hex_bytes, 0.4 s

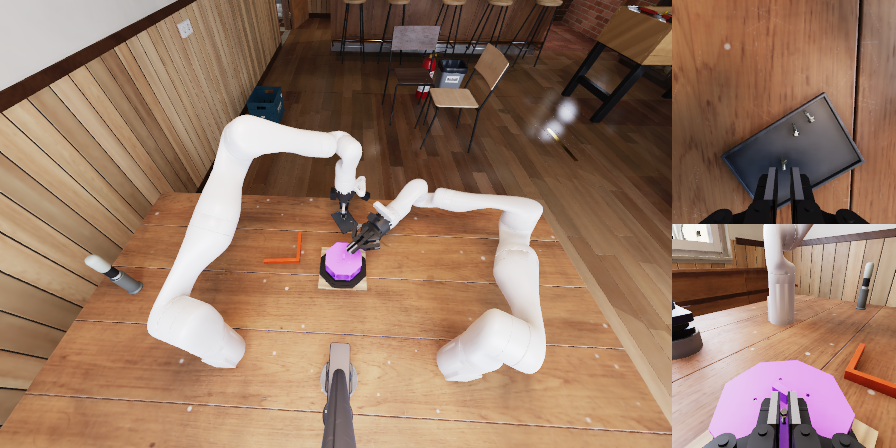R 60 718 463, -76 26 -59, -61 1 79, 6. L 33 769 667, 0 100 0, -8 0 -100, 10. Camera 819, 0 79 62, 100 0 0

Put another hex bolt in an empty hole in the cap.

7FB8097F57DE8357E2FF087B7FE8B0800800800E39
